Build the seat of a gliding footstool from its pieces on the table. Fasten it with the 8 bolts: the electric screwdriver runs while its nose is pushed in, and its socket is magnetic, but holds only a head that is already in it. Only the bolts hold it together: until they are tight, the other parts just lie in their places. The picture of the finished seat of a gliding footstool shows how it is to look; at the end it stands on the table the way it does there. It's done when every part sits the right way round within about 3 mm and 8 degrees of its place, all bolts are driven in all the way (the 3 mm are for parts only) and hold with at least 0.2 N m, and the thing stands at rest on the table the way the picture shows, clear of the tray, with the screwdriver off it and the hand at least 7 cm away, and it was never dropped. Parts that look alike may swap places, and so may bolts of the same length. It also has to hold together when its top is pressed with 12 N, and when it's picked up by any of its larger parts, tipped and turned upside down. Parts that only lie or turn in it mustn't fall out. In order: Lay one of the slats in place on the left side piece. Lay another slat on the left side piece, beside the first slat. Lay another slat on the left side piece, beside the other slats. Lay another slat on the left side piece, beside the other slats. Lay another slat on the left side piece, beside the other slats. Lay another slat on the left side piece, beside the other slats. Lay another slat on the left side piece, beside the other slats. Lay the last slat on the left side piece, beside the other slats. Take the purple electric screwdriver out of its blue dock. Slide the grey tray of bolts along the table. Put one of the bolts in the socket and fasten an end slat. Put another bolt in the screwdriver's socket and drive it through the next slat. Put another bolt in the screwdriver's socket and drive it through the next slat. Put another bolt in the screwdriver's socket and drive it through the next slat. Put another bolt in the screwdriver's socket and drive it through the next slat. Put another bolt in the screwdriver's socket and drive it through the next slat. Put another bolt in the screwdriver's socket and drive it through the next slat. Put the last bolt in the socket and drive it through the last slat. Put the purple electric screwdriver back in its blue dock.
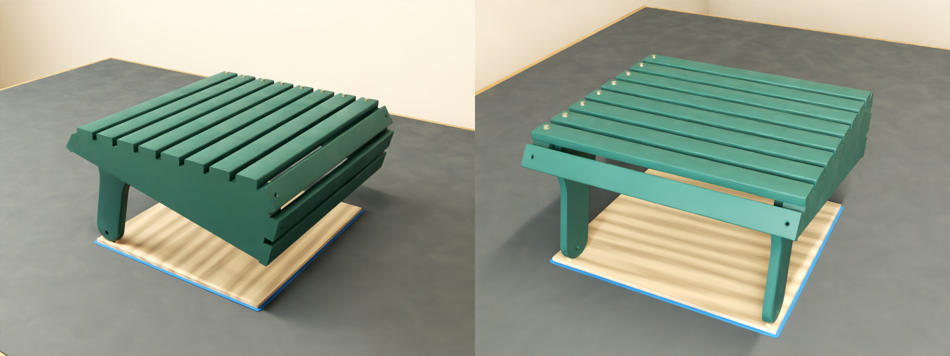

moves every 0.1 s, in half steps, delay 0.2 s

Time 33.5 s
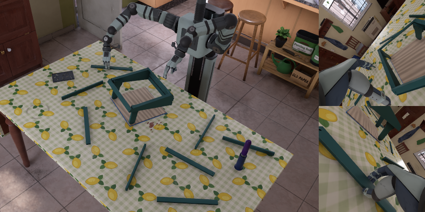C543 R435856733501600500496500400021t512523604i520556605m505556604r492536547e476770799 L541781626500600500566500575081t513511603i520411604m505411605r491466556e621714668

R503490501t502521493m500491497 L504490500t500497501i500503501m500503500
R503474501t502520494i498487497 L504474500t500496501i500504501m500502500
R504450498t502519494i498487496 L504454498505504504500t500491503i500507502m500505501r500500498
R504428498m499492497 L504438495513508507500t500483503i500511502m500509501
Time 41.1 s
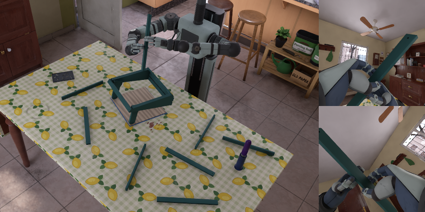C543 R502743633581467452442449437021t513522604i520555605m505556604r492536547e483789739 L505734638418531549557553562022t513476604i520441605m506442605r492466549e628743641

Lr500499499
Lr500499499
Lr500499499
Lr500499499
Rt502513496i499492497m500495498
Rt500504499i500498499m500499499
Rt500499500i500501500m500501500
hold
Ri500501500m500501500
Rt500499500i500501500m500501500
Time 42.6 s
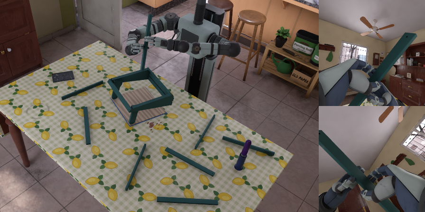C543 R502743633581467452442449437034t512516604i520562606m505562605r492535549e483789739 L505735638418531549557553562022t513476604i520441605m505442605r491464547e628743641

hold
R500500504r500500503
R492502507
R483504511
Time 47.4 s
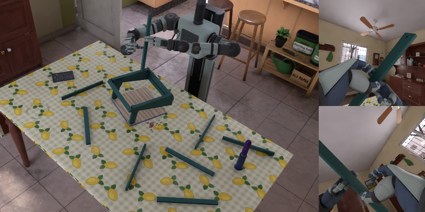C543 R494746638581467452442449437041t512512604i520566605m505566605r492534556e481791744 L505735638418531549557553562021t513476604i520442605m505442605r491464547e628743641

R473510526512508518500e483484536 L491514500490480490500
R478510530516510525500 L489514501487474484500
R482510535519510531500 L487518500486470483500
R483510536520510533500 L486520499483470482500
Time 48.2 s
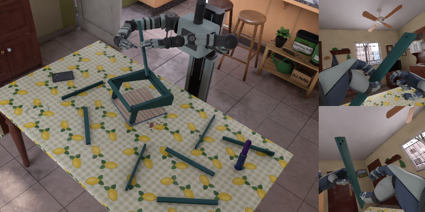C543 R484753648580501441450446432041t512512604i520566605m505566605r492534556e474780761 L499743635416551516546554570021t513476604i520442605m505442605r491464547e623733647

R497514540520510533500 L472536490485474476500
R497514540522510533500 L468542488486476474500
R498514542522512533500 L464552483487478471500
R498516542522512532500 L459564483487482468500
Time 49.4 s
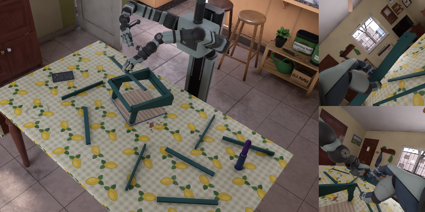C543 R480766673539572443469452418041t512512604i520566605m505566605r492534556e475760789 L476784627460588474560547564021t513476604i520442605m505442605r491464547e578738666

R505518538522512532500 L495564498491524491500
R503516535521510530500 L498560501494516494500t501485495
R502514533520510528500 L501554502
R502512529516508525500 L502544504
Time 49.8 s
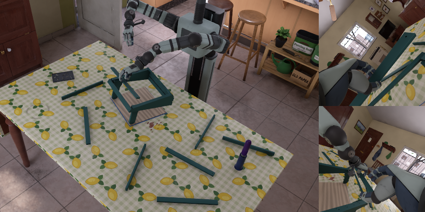C543 R480770682516587453473458413041t512512604i520566605m505566605r492534556e478755793 L473800626466590474576543548021t513476604i519441605m505442605r491464547e575746664

R502512524514508522500 L505532504
R500512525511506517500 L504516503
R498512526508504511500
R499510519
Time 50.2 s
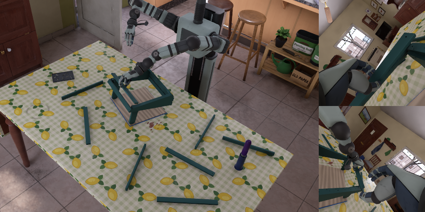C543 R478774688497593464474464410041t512512604i520566605m505566605r492534556e479752794 L472810626466590474579542545021t513475604i519441605m505442605r491464547e573751662

R502502508501500502500
hold
hold
R504498500
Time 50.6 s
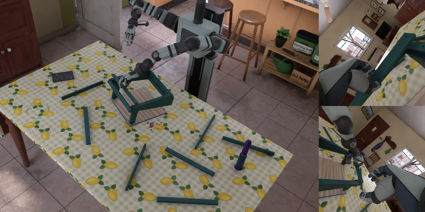C543 R477776692491594467474466410041t512512604i520566605m505566605r492534556e479752796 L472811627466590474578542545021t513475604i519441605m505442605r491464547e573751662

hold
hold
hold
hold
hold
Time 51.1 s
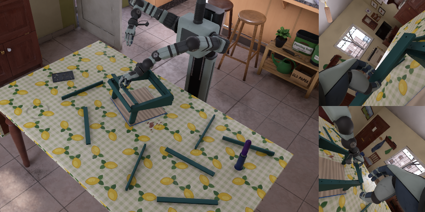C543 R478776692491594467474466409041t512512604i520566605m505566605r492534556e480752796 L472811626466590474578542545021t513475604i519441605m505442605r491464547e573751662

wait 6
Lt500486495
hold
hold
Lt501486496
hold
L504500500498502501500
L507508496498506501500
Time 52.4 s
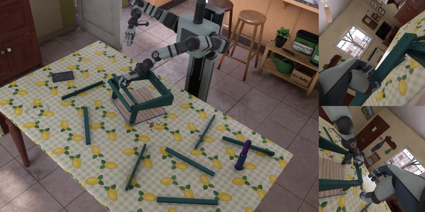C543 R478776692491594467474466409041t512512604i520566605m505566605r492534556e480752796 L472811626466590474578542545021t512475604i519441605m505442605r491464547e573751662

L509514495
L507512496
L504508500
L503506501
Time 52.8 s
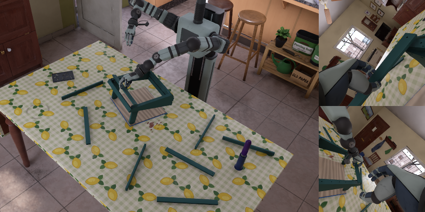C543 R478776692491594467474466409041t512512604i520566605m505566605r492534556e480752796 L473813626465590474579543543021t512476604i519442605m505442605r491464547e574752661

L500504500
L499502498
L498502496
L498500496500502500500
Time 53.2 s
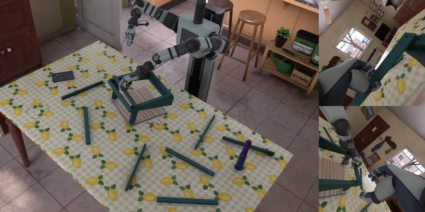C543 R478776692491594467474466409041t512512604i520566605m505566605r492534556e480752796 L473815626465590474579543543021t512476604i519442605m505442605r491464547e573753661

L496500497
L496500497
L499500498
L502500499
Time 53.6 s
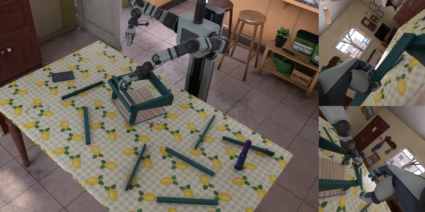C543 R478776692491594467474466409041t512512604i520566605m505566605r492534556e479752796 L471815625465590474580543542021t513475604i519441605m505442605r491464547e573754661

hold
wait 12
Lt501492498i500504499m500504499
Lt500499500i500501500m500501500
L504500500t500501500i500499500m500499500
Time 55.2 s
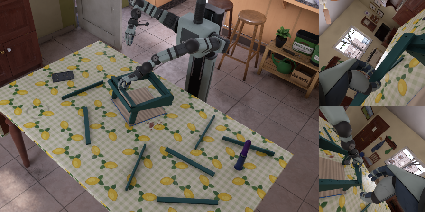C543 R478776692491594467474466409041t512512604i520566605m505566605r492534556e479752796 L471815625465590474580543542021t513475604i519441605m505442605r491464547e572755661

hold
hold
hold
L504496503t500502500i500499500m500499500
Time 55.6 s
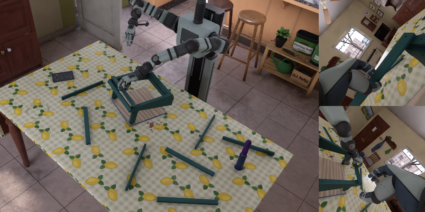C543 R478776692492594467474466409041t512512604i520566605m505566605r492534556e479752796 L471815625465590475580543542025t513477604i519440606m505440605r491464547e572755661

L505496502i500498500m500498500
L505494502
L508492502
L509488504m500501500
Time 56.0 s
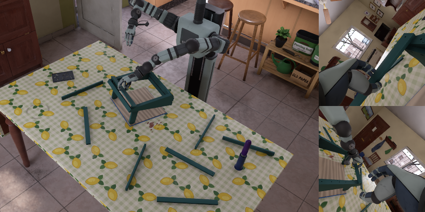C543 R478776692491594467474466409041t512512604i520566605m505566605r492534556e479752796 L471815625465590474580543542028t513479604i519438606m505438605r491464547e572755661

L510484506t500502500i500501500r500501503
L510478506i500502500r500502505
L506472503t500502501r500502506
L504466500t500502501r500501505e506492499
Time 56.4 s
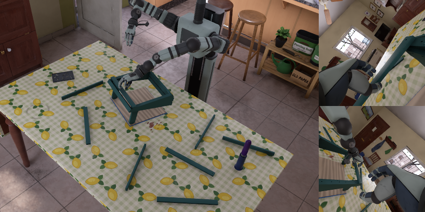C543 R478776692491594467474466409041t512512604i520566605m505566605r492534556e480752796 L472812625465590474580543542029t513480604i519438606m505439605r492465548e573752661

L503466501r500500504
L504472500
hold
L503494501
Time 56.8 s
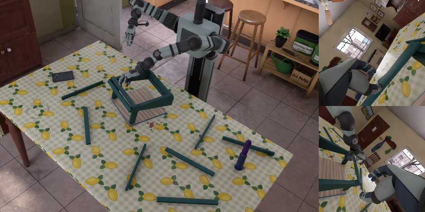C543 R478776692491594467474466409041t512512604i520566605m505566605r492534556e480752796 L473806626465590474580543542030t512482605i519440606m505439605r492466554e575749661

hold
hold
hold
hold
hold
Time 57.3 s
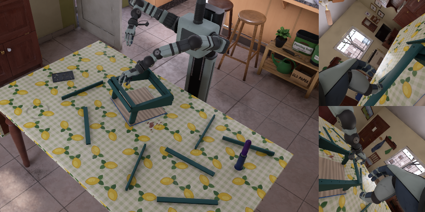C543 R478776692491594467474466409041t512512604i520566605m505566605r492534556e480752796 L473805626465590474580543542030t512482605i519440606m505439605r492466555e575748661

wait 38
R503492501 L504492500
R503480501 L504480500e497486499
R504464500 L504464503e497468499
R504450500e497454495 L504450503e497456499
R505442502e497448495 L505442502e496448500
R503436501e498438496 L504436500e496442500
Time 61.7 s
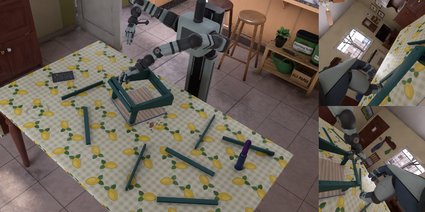C543 R477772692491594467475466410041t512512604i520566605m505566605r492534556e480748796 L473801626465590474580543542030t512482605i519440606m505439605r492466555e576744661

R503434501e498432496 L503434501e495438498
R503436501e494434497 L503436501e494438497
R504442500e491440496 L503442501e494442494
R504454500e489450497 L503454501e493450492
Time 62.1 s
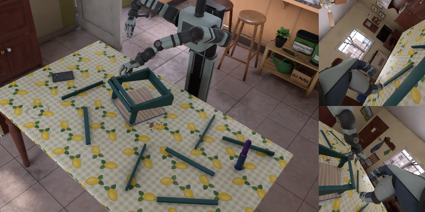C543 R478759692491594467474466409041t512512604i520566605m505566605r492534556e480736795 L473788626465590474580543542030t512482605i519440606m505439605r492466555e576733662

R503468501e489462497 L502468499e493462490
R503484501 L502484499e493480492
hold
hold
